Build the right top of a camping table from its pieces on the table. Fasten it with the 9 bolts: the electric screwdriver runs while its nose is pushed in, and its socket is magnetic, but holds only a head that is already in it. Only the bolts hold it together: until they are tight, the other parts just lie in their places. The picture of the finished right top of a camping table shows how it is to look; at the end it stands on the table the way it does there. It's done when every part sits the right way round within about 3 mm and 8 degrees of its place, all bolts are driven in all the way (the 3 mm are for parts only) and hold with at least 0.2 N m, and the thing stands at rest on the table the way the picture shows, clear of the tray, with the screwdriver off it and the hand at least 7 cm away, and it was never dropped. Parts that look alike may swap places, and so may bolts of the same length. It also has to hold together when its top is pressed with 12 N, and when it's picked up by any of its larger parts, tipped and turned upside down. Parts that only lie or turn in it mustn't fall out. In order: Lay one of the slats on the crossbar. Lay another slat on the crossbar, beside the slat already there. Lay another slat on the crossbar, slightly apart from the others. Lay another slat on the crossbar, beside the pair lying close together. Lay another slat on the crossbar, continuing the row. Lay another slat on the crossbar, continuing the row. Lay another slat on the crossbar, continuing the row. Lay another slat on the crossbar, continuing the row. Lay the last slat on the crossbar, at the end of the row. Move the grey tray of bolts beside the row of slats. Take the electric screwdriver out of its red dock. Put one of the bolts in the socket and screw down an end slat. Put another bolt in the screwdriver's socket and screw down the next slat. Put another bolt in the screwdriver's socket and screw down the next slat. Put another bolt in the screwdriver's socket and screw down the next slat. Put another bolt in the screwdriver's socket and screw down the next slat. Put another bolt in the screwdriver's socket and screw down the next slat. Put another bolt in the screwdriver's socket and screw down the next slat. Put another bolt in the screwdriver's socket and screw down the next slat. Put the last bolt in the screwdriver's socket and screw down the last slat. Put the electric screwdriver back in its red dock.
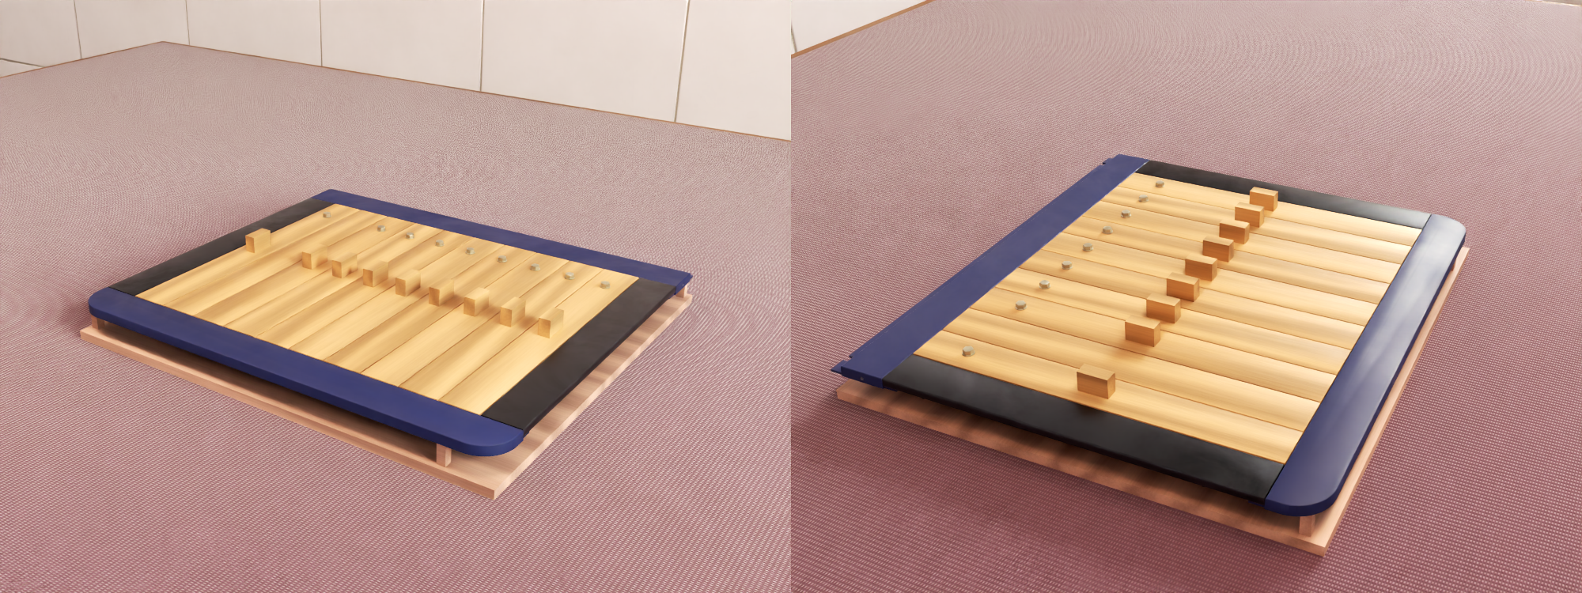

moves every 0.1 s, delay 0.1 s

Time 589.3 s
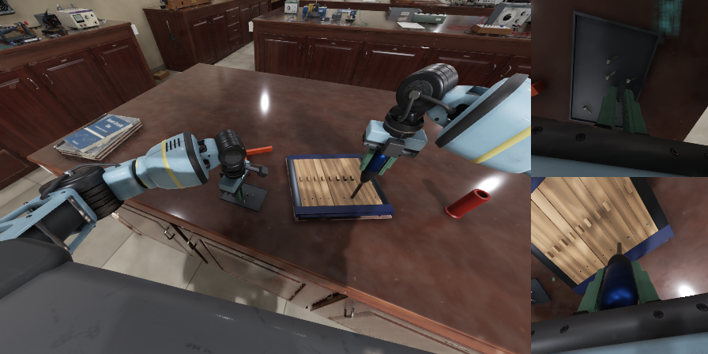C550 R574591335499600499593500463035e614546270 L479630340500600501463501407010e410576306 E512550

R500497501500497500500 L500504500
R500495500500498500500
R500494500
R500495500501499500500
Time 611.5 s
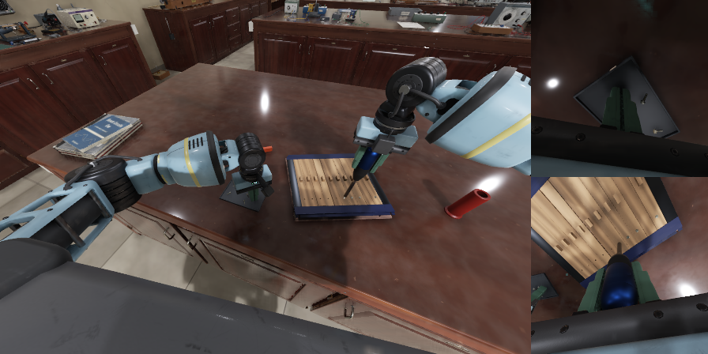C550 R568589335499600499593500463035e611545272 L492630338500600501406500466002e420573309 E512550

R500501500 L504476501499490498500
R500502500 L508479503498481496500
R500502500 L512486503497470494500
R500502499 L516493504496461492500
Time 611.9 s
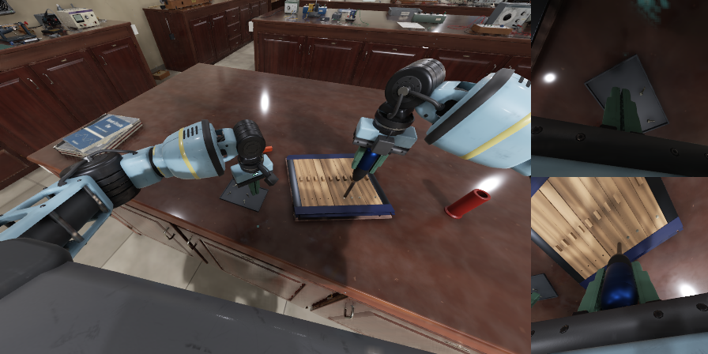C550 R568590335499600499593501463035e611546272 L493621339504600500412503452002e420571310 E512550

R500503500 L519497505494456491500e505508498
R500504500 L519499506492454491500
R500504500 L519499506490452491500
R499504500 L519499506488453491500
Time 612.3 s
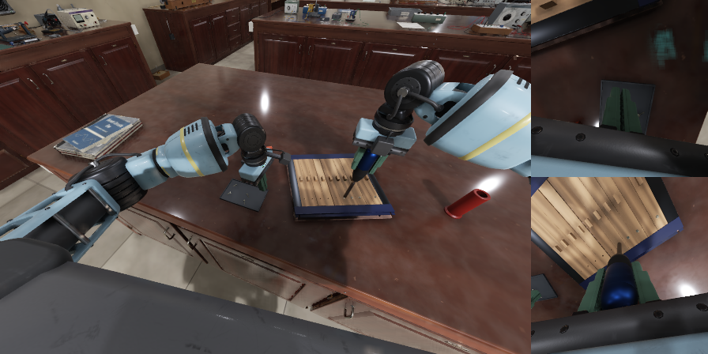C550 R568590335499600499593500463035e611546272 L501618341517598497459505409002e422574310 E512550

L519499506486453491500
R500504500500500500500 L519499507485453491500
L520498506483454491500e507511496
R501504499 L519498506481456492500
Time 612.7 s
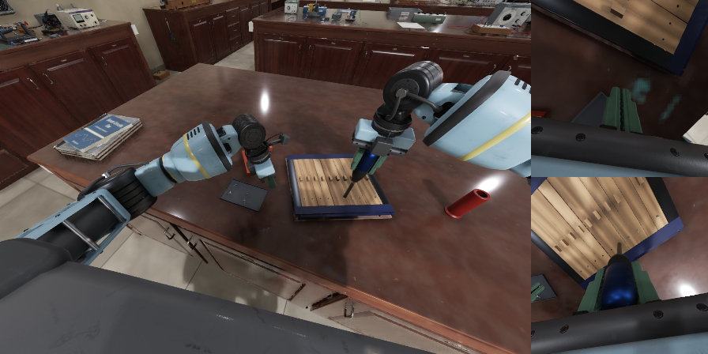C550 R568590335499600499593500463035e611546272 L510618343533594495528485405002e426580307 E512550

R501504500 L519498506479457492500
L519499505477457492500
L519498505476459492500
L518498506475460493500
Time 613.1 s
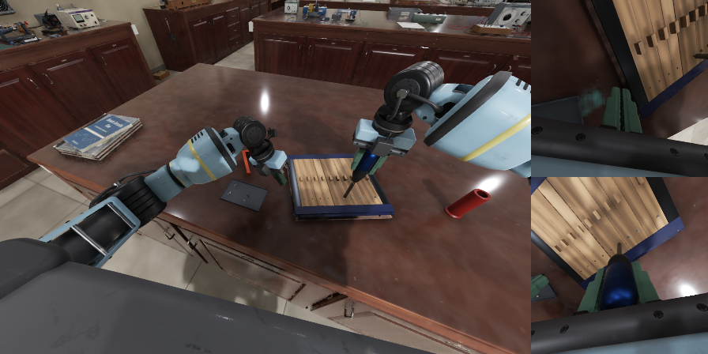C550 R568590335499600499593501463035e611546272 L518617345548587493575455451002e430585305 E512550

R500505500 L518498506473461493500
L518498506472463493500e511508495
L518499505471465493500
L517498506472468494500
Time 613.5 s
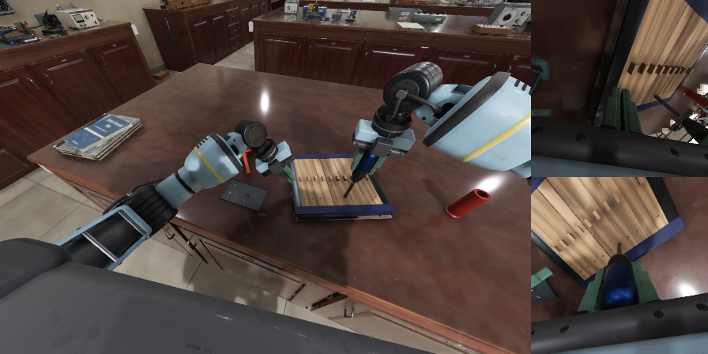C550 R568591335499600499593500463035e611547272 L526616348561579491578441520002e436589303 E512550

L516498506471470494500
L515497505471471494500
R501505500 L514498504472473495500
L514499505472475496500
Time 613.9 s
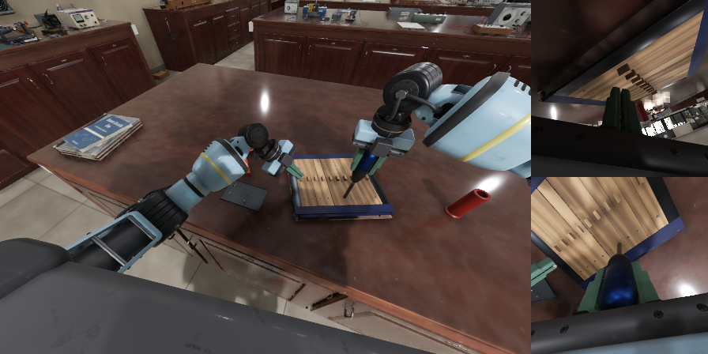C550 R568591335499600499593500463035e611547272 L533615350572568490551457574002e441592300 E512550

L514500505473478495500
L513501504475480495500
L508503503482486497500
R500504500 L505504502490492499500
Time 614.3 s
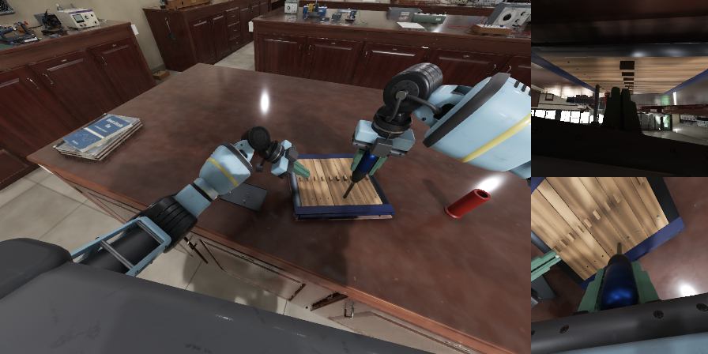C550 R568591335499600499593501463035e611547272 L539615352580559490519491598002e447595298 E512550

L502503502496497499500
R500505500
L500500500500500500500
hold
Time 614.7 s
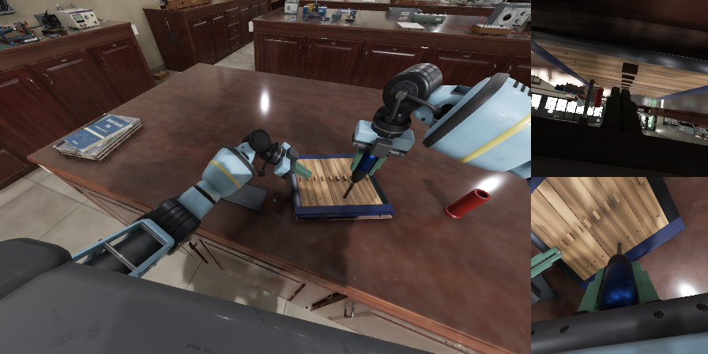C550 R568591335499600499593500463035e611547272 L540616352582557490512500599002e448595297 E512550

hold
hold
R500505501
hold
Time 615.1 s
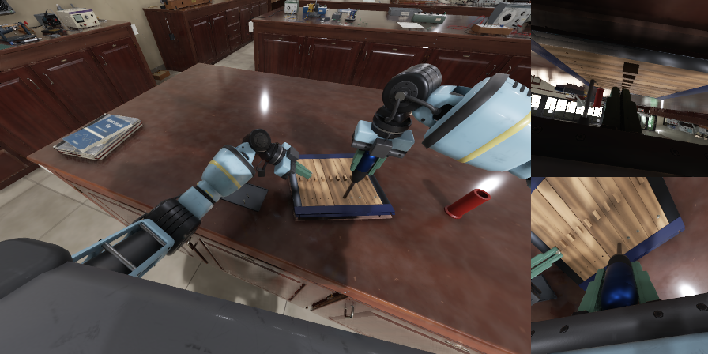C550 R568591335499600499593500463035e611547272 L540616352582557490512500599002e448595297 E512550

hold
R501505500
hold
hold
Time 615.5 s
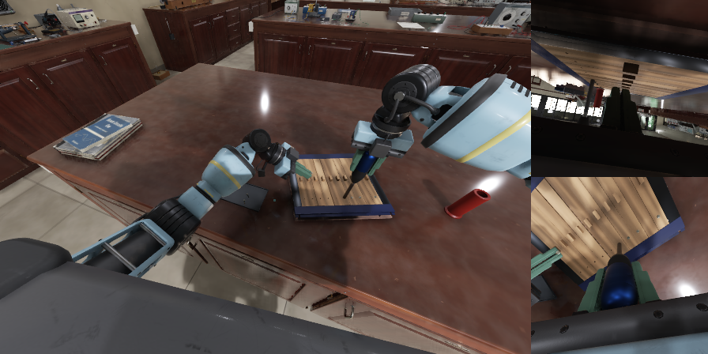C550 R568591335499600499593500463035e611547272 L540616352581557490512500599002e448595297 E512550

hold
hold
hold
hold
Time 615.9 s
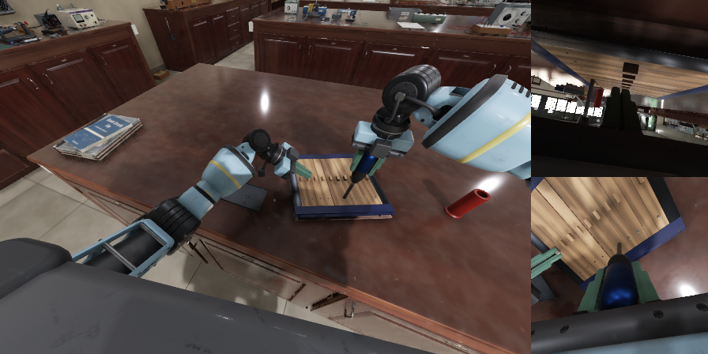C550 R568592335499600499593500463035e611547272 L540616352581557490512500599002e448595297 E512550

hold
hold
hold
hold
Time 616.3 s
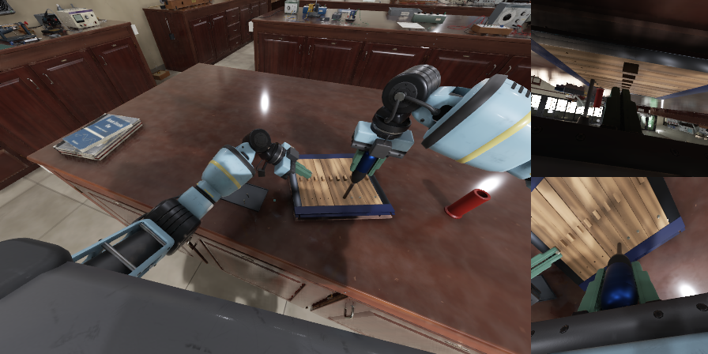C550 R568592335499600499593500463035e611547272 L540616352581557490512500599002e448595297 E512550

hold
hold
hold
hold
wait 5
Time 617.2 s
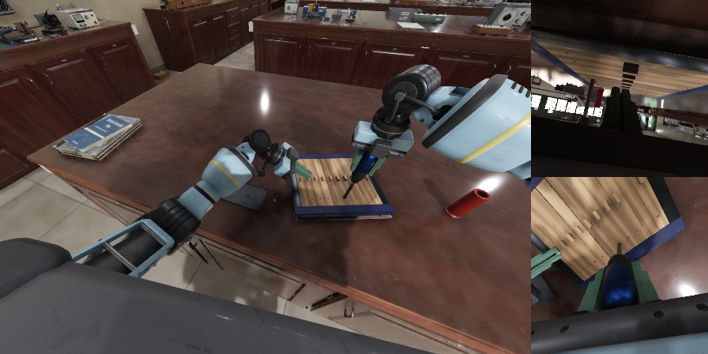C550 R568592335499600499593500463035e611547272 L540616352581557490512500599002e448595297 E512550

hold
R500503500
R500502500
R500500500500499500500
R500499500500498500500
R500498500500497500500
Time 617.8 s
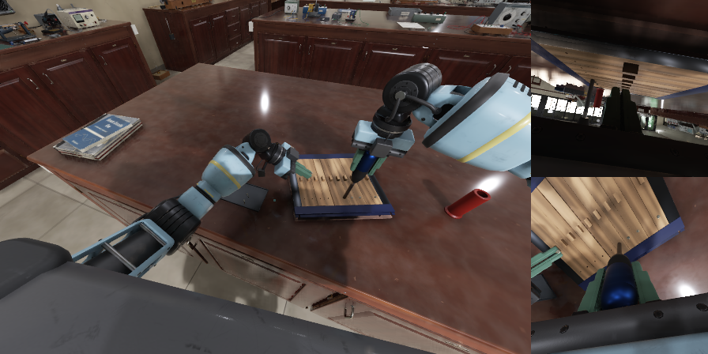C550 R568591334499600499593500464035e611547272 L540616352581557490512500599002e448595297 E512550

R500498500500497500500
R500496500500498500500
R501495500500498500500
R501494500
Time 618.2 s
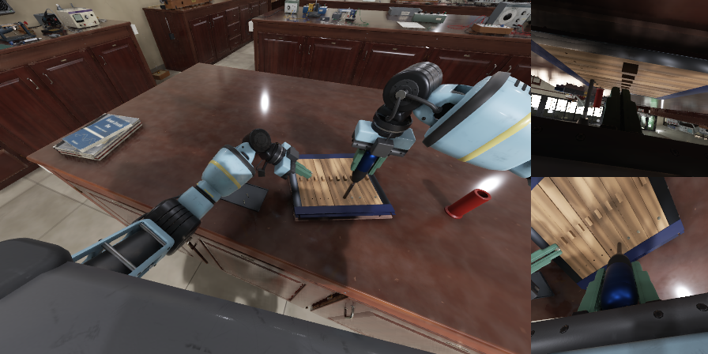C550 R567590334499600499594500467035e611546272 L540616352581557490512500599002e448595297 E512550

hold
hold
hold
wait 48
R499497500500501500500
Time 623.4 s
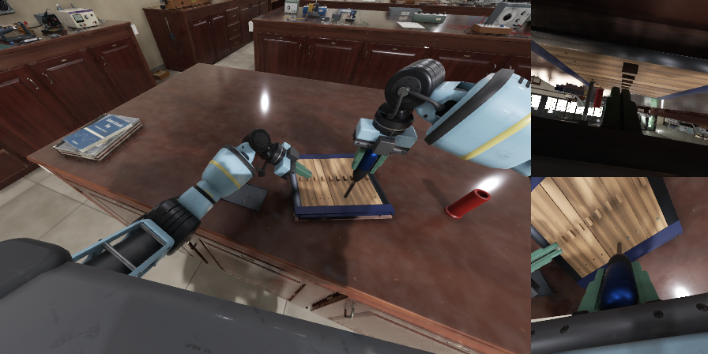C550 R568589334499600499595500468035e611546272 L540616352581557490512500599002e448595297 E512550

R499492501500502501500
R497485505501503504500
R492478514502504510500
R487475524502503517500
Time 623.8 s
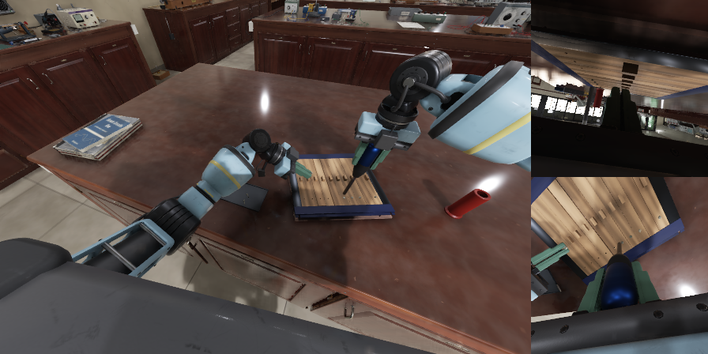C550 R567585336495600500593505464035e611545272 L540616352581557490512500599002e448595297 E512550

R482476533503501524500
R482483534503500524500
R485495524502500517500
R489504513502501510500
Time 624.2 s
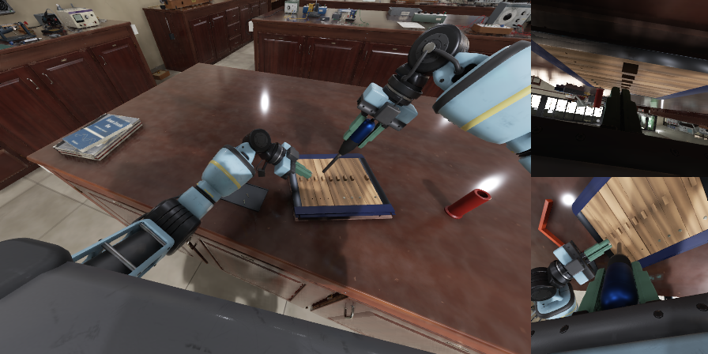C550 R560577349463593504586535463035e605545276 L540616352581557490512500599002e448595297 E512550

R493507505
R497505501
R498502500
hold
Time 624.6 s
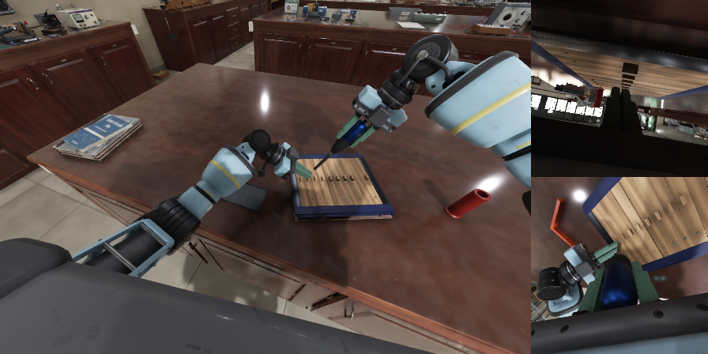C550 R557579352458591505584541463035e604548277 L540616352581557490512500599002e448595297 E512550

hold
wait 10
R500500499
R499501497
R497502496
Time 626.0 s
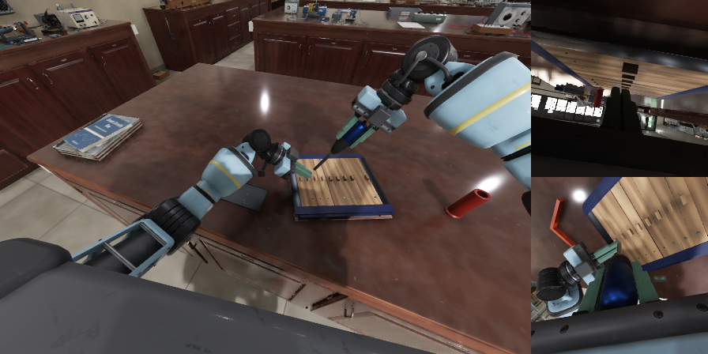C550 R557580351458591505584541463035e604548277 L540616352581557490512500599002e448595297 E512550

R496502496
R496502497
R498502498
R498502499
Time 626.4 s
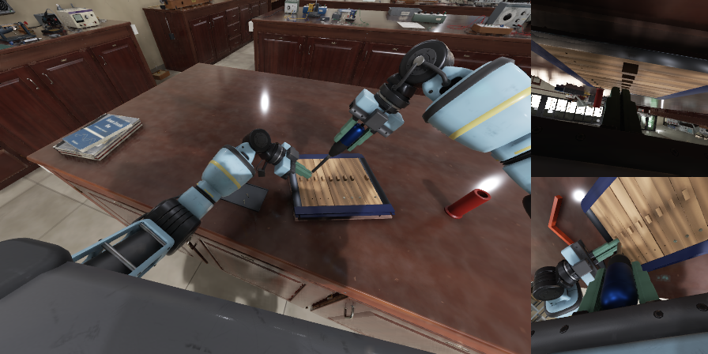C550 R555581350458591505584541463035e605549277 L540616352581557490512500599002e448595297 E512550

R498502500
R498503500
R498504500 L500499500
R497505500
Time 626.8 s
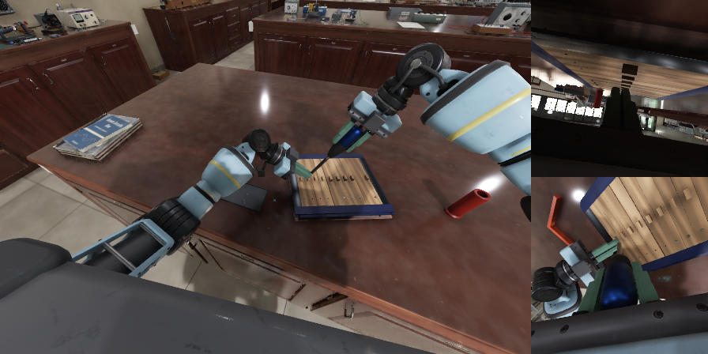C550 R555582350458591505584541463035e604549277 L540616352581558490512500599002e448595297 E512550

R497506500
R497506500
hold
hold
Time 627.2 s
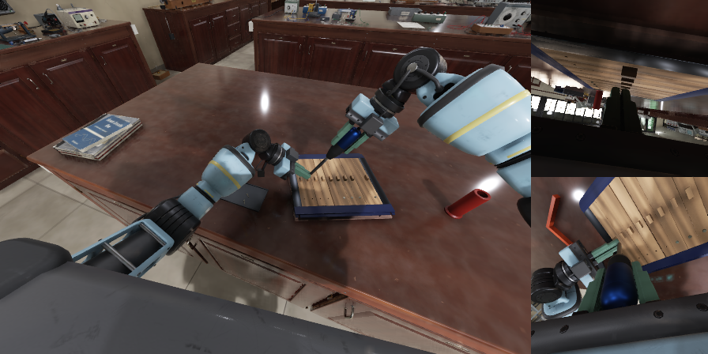C550 R554584350458591505584541463035e604550277 L539617352581558490512500599002e448595297 E512550

hold
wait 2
R500500499
R501498499
R501497499
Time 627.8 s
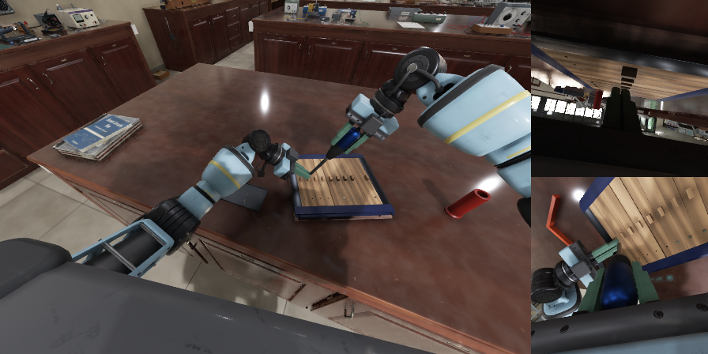C550 R554583350458591505584541463035e604550277 L539617352581558490512500599002e448595297 E512550

hold
hold
R500500500
hold
